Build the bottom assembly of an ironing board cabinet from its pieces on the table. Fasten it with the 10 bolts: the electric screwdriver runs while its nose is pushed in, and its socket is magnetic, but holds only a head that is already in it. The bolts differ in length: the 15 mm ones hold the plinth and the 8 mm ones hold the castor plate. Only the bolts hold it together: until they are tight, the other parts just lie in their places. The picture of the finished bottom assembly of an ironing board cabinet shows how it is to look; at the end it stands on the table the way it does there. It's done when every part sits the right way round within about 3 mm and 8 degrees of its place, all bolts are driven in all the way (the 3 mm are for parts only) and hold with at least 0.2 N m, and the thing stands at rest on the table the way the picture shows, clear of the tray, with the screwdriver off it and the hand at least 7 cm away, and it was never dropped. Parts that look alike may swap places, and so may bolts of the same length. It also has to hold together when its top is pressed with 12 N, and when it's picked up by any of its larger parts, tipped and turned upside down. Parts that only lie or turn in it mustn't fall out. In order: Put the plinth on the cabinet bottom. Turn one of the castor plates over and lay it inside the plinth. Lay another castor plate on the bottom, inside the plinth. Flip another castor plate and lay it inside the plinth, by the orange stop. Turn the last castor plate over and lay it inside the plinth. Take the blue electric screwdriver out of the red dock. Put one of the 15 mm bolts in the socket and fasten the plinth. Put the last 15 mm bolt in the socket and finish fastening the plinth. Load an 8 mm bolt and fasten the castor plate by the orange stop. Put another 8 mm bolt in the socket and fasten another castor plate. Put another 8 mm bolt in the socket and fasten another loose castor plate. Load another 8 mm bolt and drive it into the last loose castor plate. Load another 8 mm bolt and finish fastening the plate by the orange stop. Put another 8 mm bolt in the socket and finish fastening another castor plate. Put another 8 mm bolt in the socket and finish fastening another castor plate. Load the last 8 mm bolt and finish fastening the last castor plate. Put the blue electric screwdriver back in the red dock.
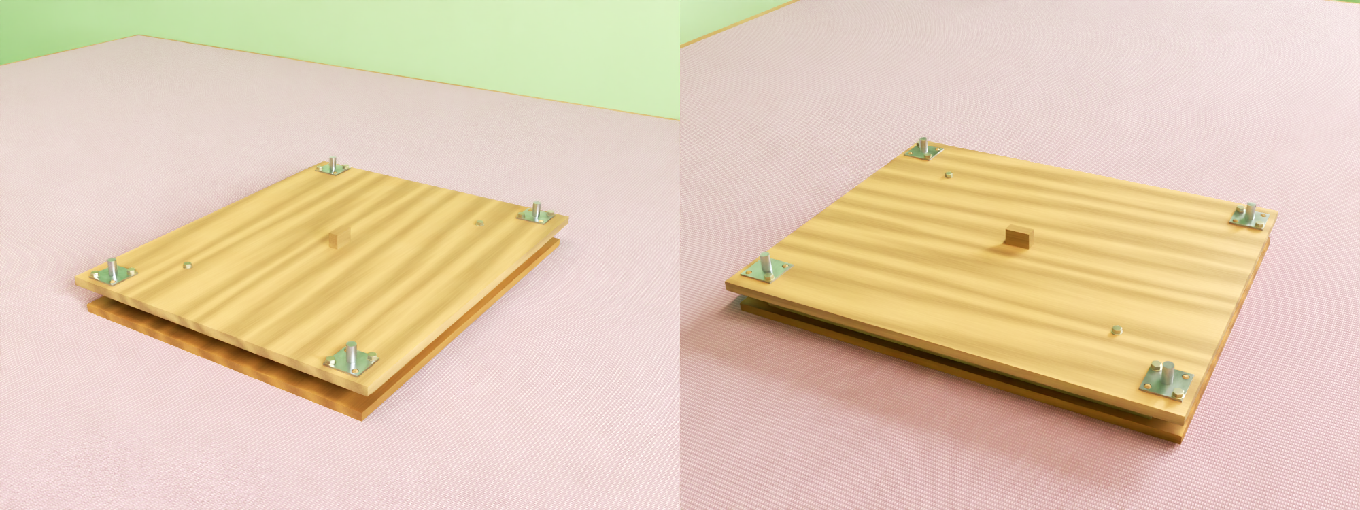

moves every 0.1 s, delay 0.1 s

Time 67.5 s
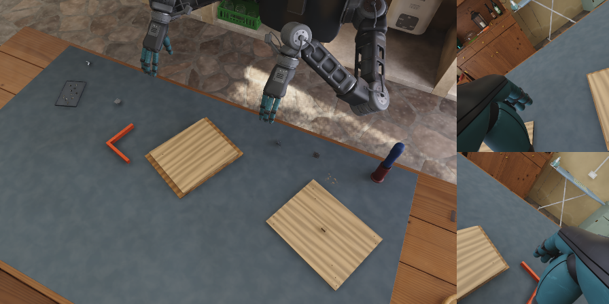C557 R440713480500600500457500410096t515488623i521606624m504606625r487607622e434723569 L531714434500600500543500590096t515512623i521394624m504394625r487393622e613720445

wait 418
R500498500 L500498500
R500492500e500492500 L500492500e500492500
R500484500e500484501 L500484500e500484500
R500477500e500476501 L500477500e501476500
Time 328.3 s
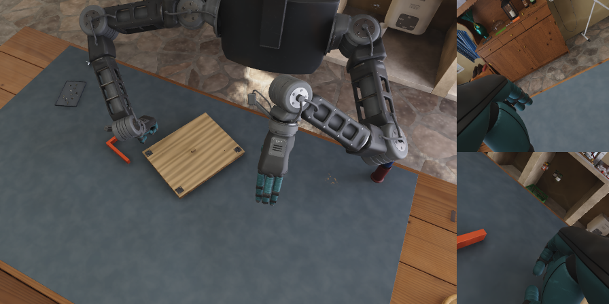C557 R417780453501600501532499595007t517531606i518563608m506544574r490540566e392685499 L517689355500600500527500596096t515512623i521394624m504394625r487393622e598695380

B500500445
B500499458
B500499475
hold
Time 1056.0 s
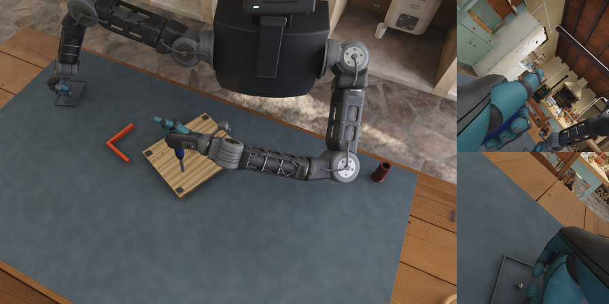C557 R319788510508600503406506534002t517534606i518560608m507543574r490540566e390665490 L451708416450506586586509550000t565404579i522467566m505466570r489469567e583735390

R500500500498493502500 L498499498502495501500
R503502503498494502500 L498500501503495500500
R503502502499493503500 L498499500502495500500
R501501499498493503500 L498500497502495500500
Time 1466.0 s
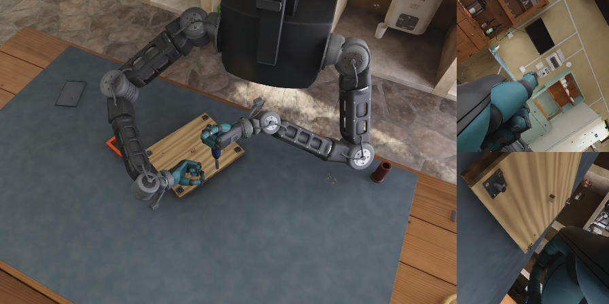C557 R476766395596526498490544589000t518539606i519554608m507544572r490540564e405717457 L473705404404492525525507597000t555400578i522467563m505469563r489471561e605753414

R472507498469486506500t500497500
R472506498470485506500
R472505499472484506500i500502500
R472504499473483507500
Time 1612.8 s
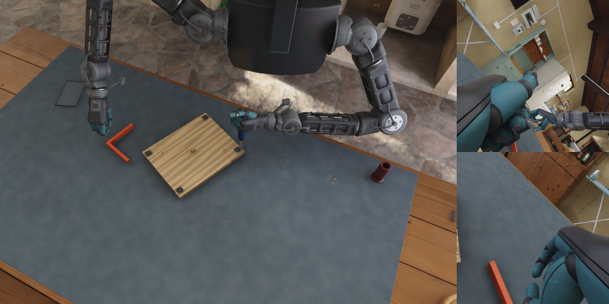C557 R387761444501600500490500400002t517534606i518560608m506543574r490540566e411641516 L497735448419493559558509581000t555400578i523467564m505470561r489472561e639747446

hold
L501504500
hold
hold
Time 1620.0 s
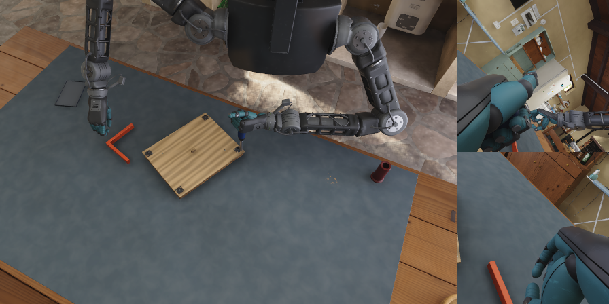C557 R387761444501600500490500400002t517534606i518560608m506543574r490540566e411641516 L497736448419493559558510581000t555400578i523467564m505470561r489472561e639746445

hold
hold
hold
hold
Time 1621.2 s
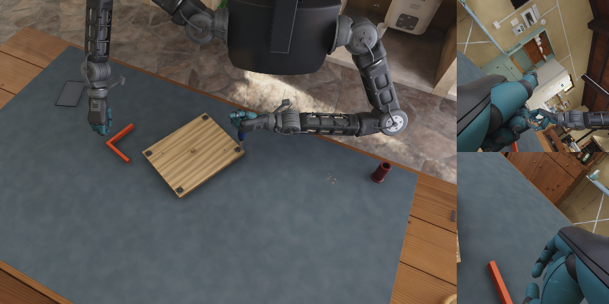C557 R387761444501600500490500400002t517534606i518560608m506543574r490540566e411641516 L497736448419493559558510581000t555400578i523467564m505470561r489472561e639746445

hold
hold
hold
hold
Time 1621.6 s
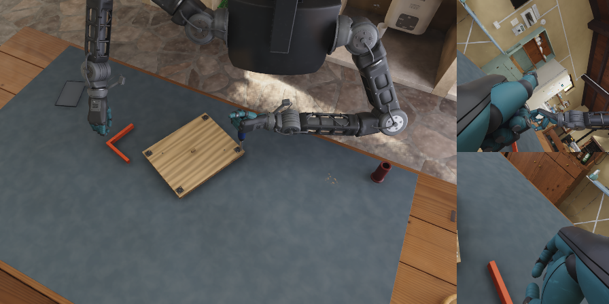C557 R387761444501600500490500400002t517534606i518560608m506543574r490540566e411641516 L497736448419493559558510581000t555400578i523467564m505470561r489472561e639746445

hold
hold
hold
hold
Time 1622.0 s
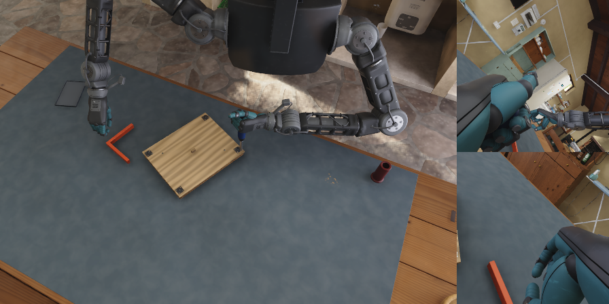C557 R387761444501600500490500400002t517534606i518560608m506543574r490540566e411641516 L497736448419493559558510581000t555400578i523467564m505470561r489472561e639746445

hold
hold
hold
hold
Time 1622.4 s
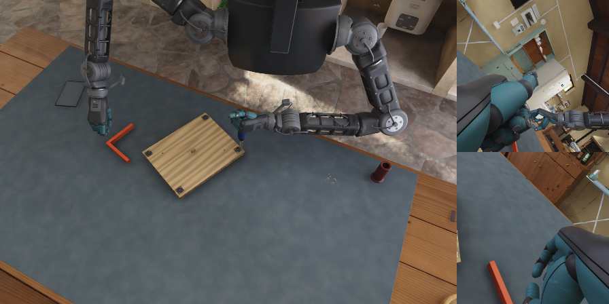C557 R387761444501600500490500400002t517534606i518560608m506543574r490540566e411641516 L497736448419493559558510581000t555400578i523467564m505470561r489472561e639746445

hold
hold
hold
hold
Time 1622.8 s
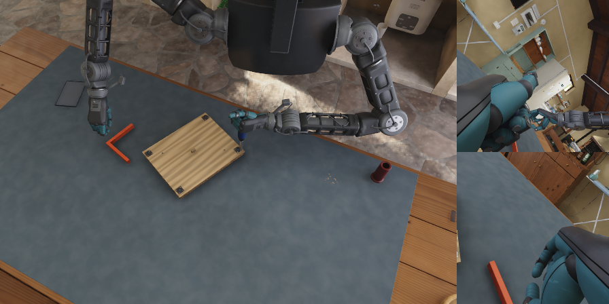C557 R387761444501600500490500400002t517534606i518560608m506543574r490540566e411641516 L497736448419493559558510581000t555400578i523467564m505470561r489472561e639746445

hold
hold
hold
hold
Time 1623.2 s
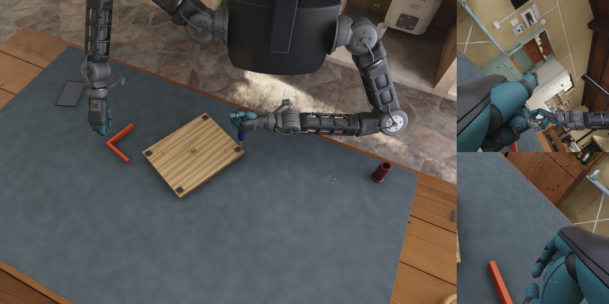C557 R387761444501600500490500400002t517534606i518560608m506543574r490540566e411641516 L497736448419493559558510581000t555400578i523467564m505470561r489472561e639746445

hold
hold
hold
hold
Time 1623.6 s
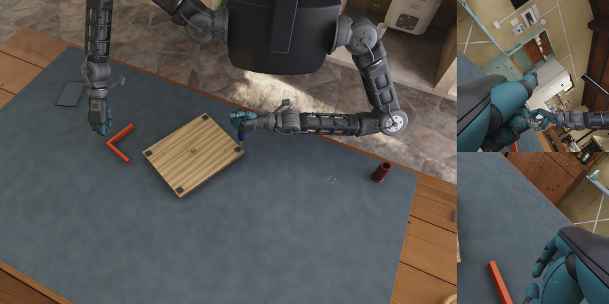C557 R387761444501600500490500400002t517534606i518560608m506543574r490540566e411641516 L497736448419493559558510581000t555400578i523467564m505470561r489472561e639746445

hold
hold
hold
hold
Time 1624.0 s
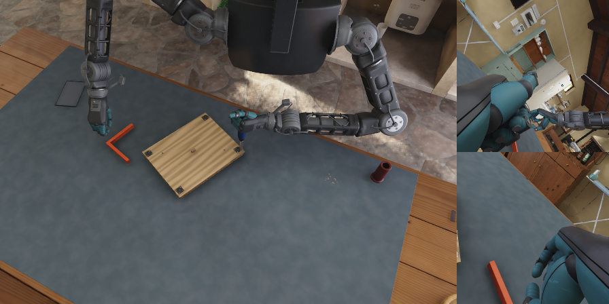C557 R387761444501600500490500400002t517534606i518560608m506543574r490540566e411641516 L497736448419493559558510581000t555400578i523467564m505470561r489472561e639746445

hold
hold
hold
hold
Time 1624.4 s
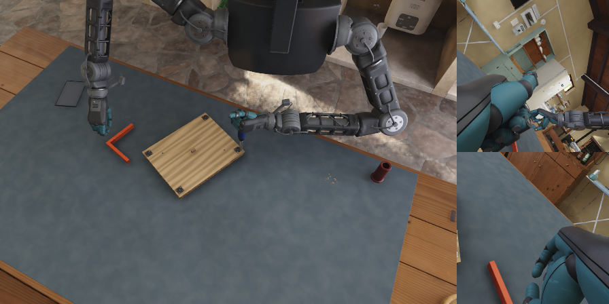C557 R387761444501600500490500400002t517534606i518560608m506543574r490540566e411641516 L497736448419493559558510581000t555400578i523467564m505470561r489472561e639746445

hold
hold
hold
hold
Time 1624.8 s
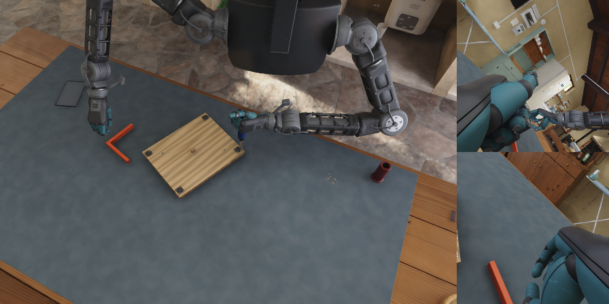C557 R387761444501600500490500400002t517534606i518560608m506543574r490540566e411641516 L497736448419493559558510581000t555400578i523467564m505470561r489472561e639746445

hold
hold
hold
hold
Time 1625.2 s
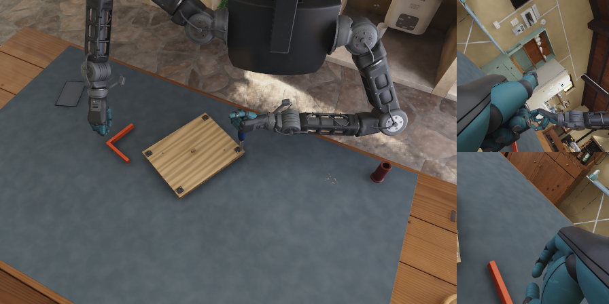C557 R387761444501600500490500400002t517534606i518560608m506543574r490540566e411641516 L497736448419493559558510581000t555400578i523467564m505470561r489472561e639746445

hold
hold
hold
hold
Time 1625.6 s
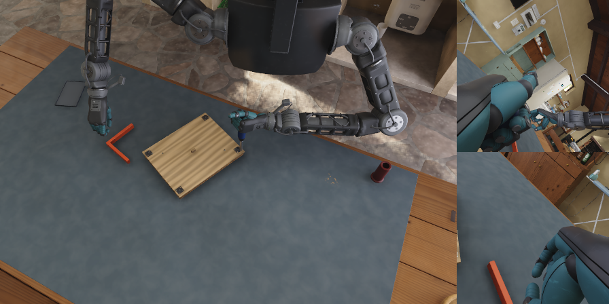C557 R387761444501600500490500400002t517534606i518560608m506543574r490540566e411641516 L497736448419493559558510581000t555400578i523467564m505470561r489472561e639746445

hold
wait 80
L501502500
L500499501
L500496501
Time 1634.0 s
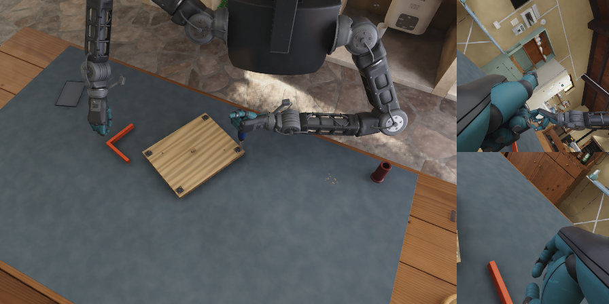C557 R387761444501600500490500400002t517534606i518560608m506543574r490540566e411641516 L497736448419493559558509581000t555400578i523467564m505470561r489472561e639746445

L500494501
L500488500
L500480501
L500471501
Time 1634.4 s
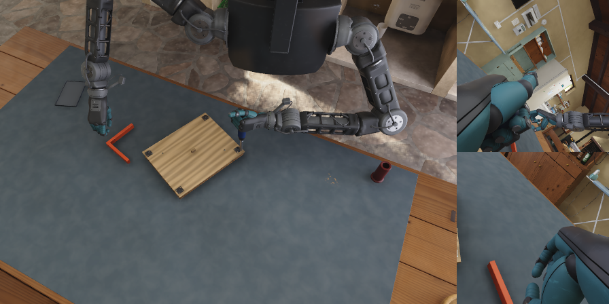C557 R387761444501600500490500400002t517534606i518560608m506543574r490540566e411641516 L497733448419492558558509581000t555400578i522467564m505470561r489472561e639747446

L500465500
L500462499
L500464499
L500472499e490507505
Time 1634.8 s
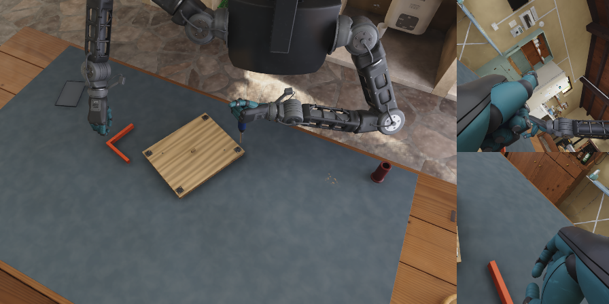C557 R387761444501600500490500400002t517534606i518560608m506543574r490540566e411641516 L497720448419491559558509581000t555400578i522467564m505470561r489472561e637748447

L500481500
L500490500
L500495500
hold
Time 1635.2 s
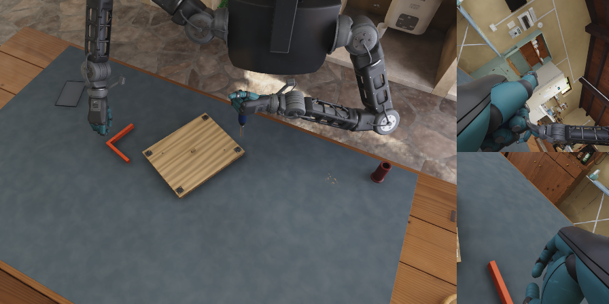C557 R387761444501600500490500400002t517534606i518560608m506543574r490540566e411641516 L497711448419491559558509581000t555400578i522467564m505470561r489472561e634751449

hold
hold
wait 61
L501500499
L507502495500499501500
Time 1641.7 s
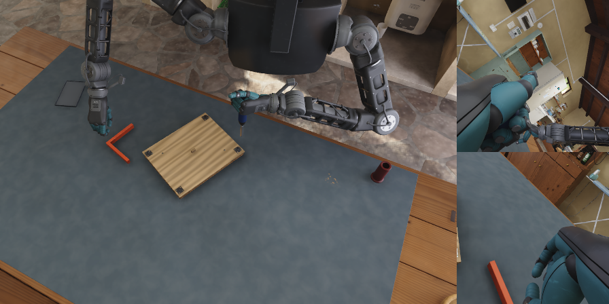C557 R387762444501600500490500400002t517534606i518560608m506543574r490540566e411641516 L497711448419491558558509581000t555400578i522467564m505470561r489472561e634751449

L515505489500497504500
L526508482500496507500
L535511477500495508500
L540511474499494508500
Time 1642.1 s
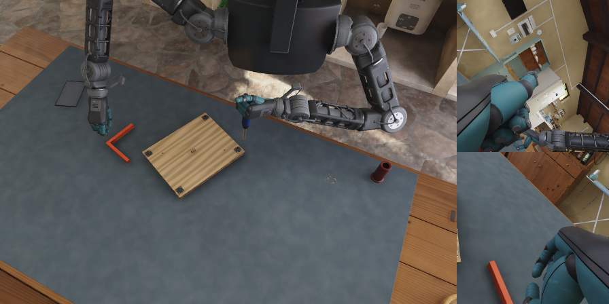C557 R387761444501600500490500400002t517534606i518560608m506543574r490540566e411641516 L503713443418486556554512583000t555400578i522467564m505470561r489472561e642746448

L542510473500494507500
L543509474500495506500e535462501
L544508475500496505500
L546507477499496504500
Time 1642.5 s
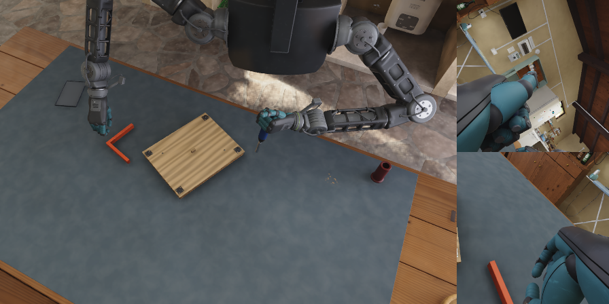C557 R387761444501600500490500400002t517534606i518560608m506543574r490540566e411641516 L520717432416478549546517587000t555400578i522467564m505470561r489472561e659730447

L548505478499496502500
L549503480499497501500
L549502482500497500500
L549501484500496500500
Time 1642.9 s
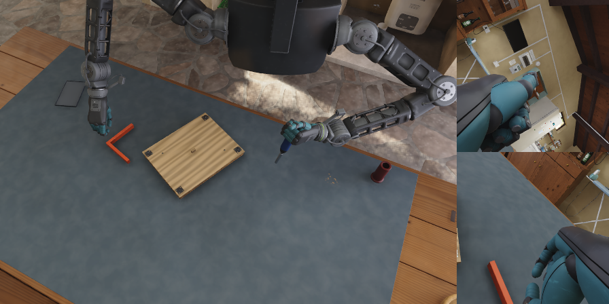C557 R387761444501600500490500400002t517534606i518560608m506543574r490540566e411641516 L540719423414475544540520590000t555400578i522467564m505470561r489472561e671714452

L549500486500496499500
L549499488500496498500
L549497489499495498500
L550495490500493497500
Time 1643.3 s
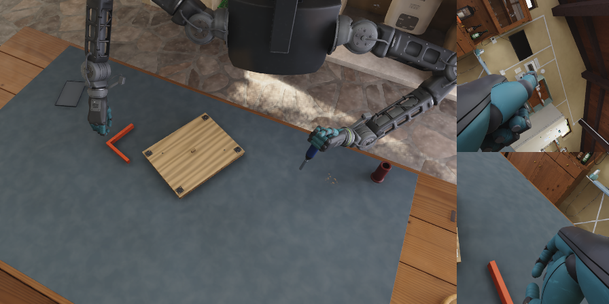C557 R387761444501600500490500400002t517534606i518560608m506543574r490540566e411641516 L560720416411476539535519592000t555400578i522467564m505470561r489472561e678697461

L550493491500492497500
L550491492500491497500
L550491493500489496500
L550489495501487496500
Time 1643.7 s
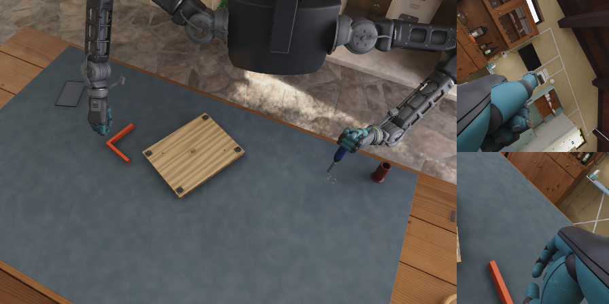C557 R387762444501600500490500400002t517534606i518560608m506543574r490540566e411642516 L581717412406480528525518595000t555400578i522467564m505470561r489472561e681680471

L550487496502486496500e494459529
L550487496502484496500
L550488497502482496500
L550489499503480496500
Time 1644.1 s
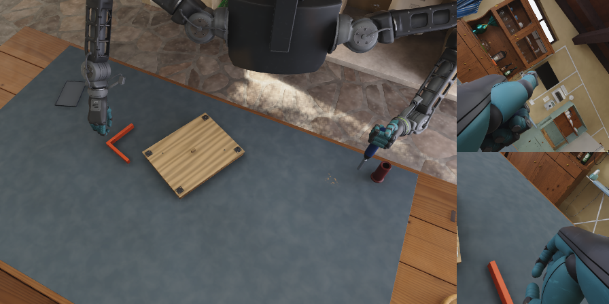C557 R387761444501600500490500400002t517534606i518560608m506543574r490540566e411641516 L602712409401485508506515599000t555400578i522467564m505470561r489472561e679662482

L548489500504479496500
L536497501504483497500
L522507501503489498500
L510512500501495499500
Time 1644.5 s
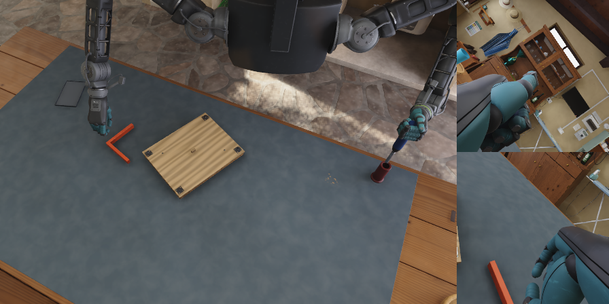C557 R387762444501600500490500400002t517534606i518560608m506543574r490540566e411641516 L621709408402490480479510597000t555400578i522467564m505470561r489472561e673649493

L503513500500498499500
L500508500
L500503500
hold
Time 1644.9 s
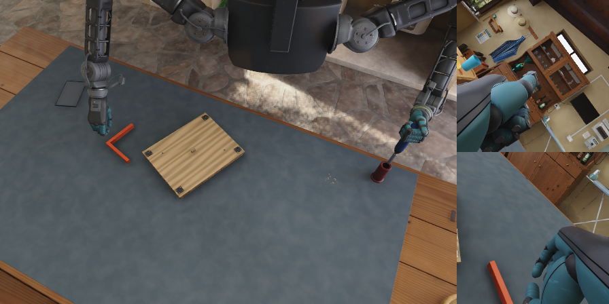C557 R387761444501600500490500400002t517534606i518560608m506543574r490540566e411641516 L624714408404491475474509596000t555400578i522467564m505470561r489472561e674651492

hold
L500499500501500499500
hold
hold
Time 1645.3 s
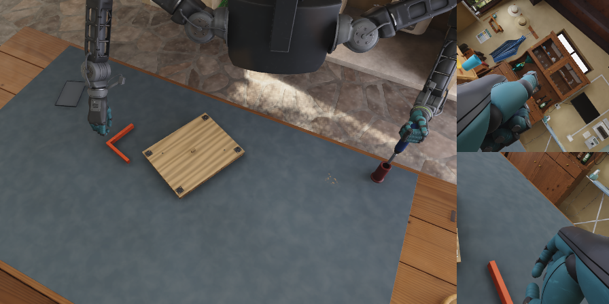C557 R387761444501600500490500400002t517534606i518560608m506543574r490540566e411641516 L624714408403492475474509596000t555400578i522467564m505470561r489472561e674651492

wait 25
L500500499
L500505500500500500500
L499510501
L499516501500500500500
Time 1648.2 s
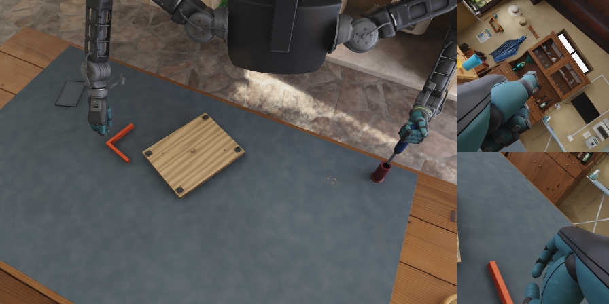C557 R387761444501600500490500400002t517534606i518560608m506543574r490540566e411641516 L624715408404491475474509596000t555400578i522467564m505470561r489472561e674651491

L499520501500500500500
L499523501
L499524500
L499525500
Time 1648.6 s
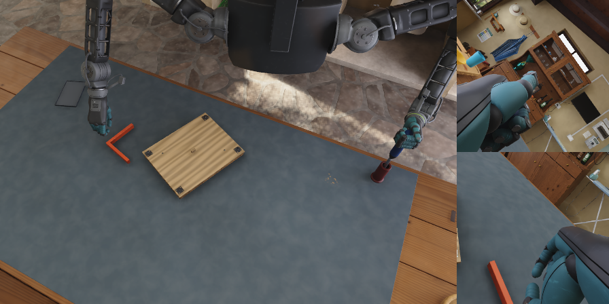C557 R387761444501600500490500400002t517534606i518560608m506543574r490540566e411641516 L623724408404490475474509596000t555400578i522467564m505470561r489472561e677657487

L500524500
L500520500
L500514499
L500507499
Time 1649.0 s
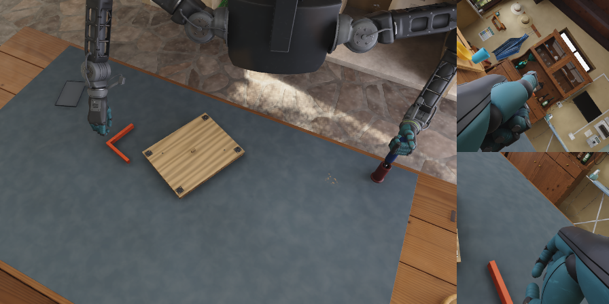C557 R387761444501600500490500400002t517534606i518560608m506543574r490540566e411641516 L623733408404490475474509596000t555400578i522467564m505470561r489472561e680665482

hold
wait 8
L501500500
L501502500
L501504500
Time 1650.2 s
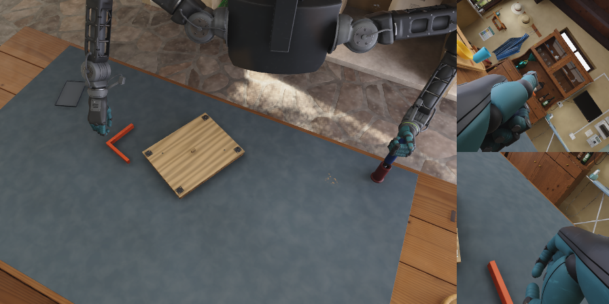C557 R387761444501600500490500400002t517534606i518560608m506543574r490540566e411641516 L623734408404490475474509596000t555400578i522467564m505470561r489472561e680667481

L501504499
L501504499
L501504500
L501505501
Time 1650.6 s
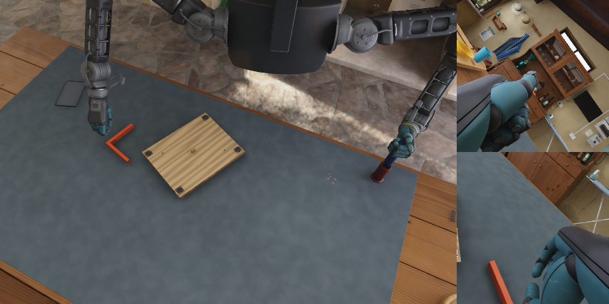C557 R387761444501600500490500400002t517534606i518560608m506543574r490540566e411641516 L624736408404490475474509596000t555400578i522467564m505470561r489472561e680668480

L501505500
L500505499
L500505499
L500505500
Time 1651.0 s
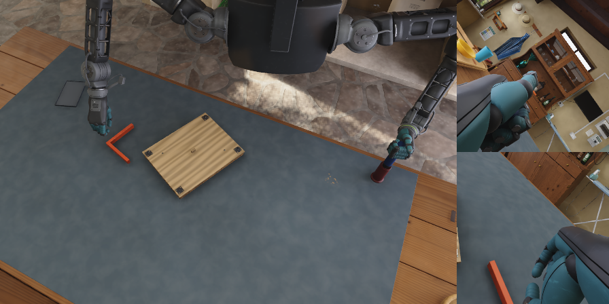C557 R387761444501600500490500400002t517534606i518560608m506543574r490540566e411641516 L624739408404490475474509596000t555400578i522467564m505470561r489472561e681670479

L501504500
L500504499
L500499500
L500499500
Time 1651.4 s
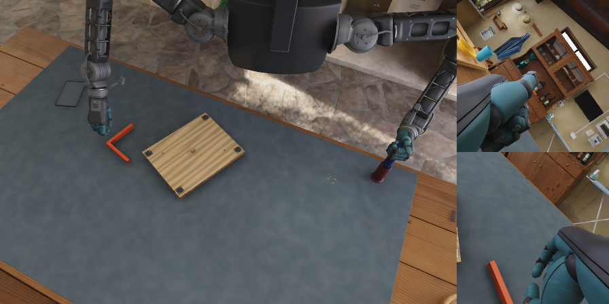C557 R387761444501600500490500400002t517534606i518560608m506543574r490540566e411641516 L624740408404491475474509596000t555400578i522467564m505470561r489472561e681671478

hold
hold
hold
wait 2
L500500500499500500500i499499497r500498497
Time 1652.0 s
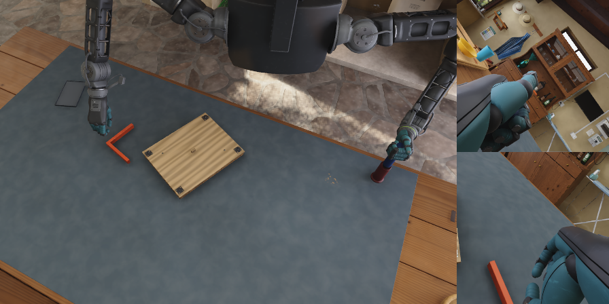C557 R387761444501600500490500400002t517534606i518560608m506543574r490540566e411641516 L624740408404491475474509596000t555400578i522467564m505470561r489472561e681671478

Lt502501500i499495503m500492504r500495505
Lt507502501i500487512m500487513r499489511
L501500501t507503501i500472529m500472533r499474528
L503500503t507503501i500482512m500477518r499479514
